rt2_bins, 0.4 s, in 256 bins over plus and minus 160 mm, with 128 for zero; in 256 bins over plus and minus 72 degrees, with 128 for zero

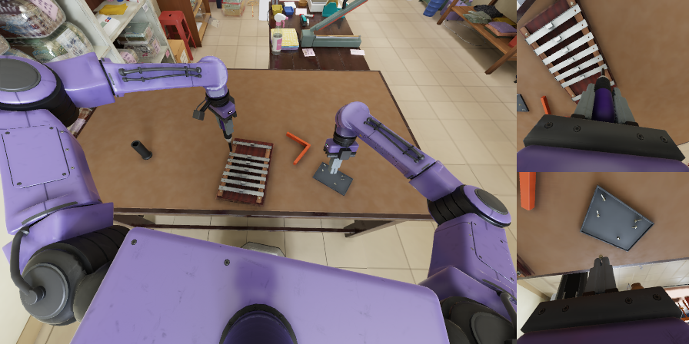R 491 -205 108, -33 -8 -94, 22 -97 0, 2. L 539 215 197, 2 -1 -100, 58 81 1, 31. Base. Camera 115 12 688, 47 9 -88, 19 -98 0

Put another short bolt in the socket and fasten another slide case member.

0 121 156 129 129 124 102 255 128 128 128 128 128 128 198 128 128 128
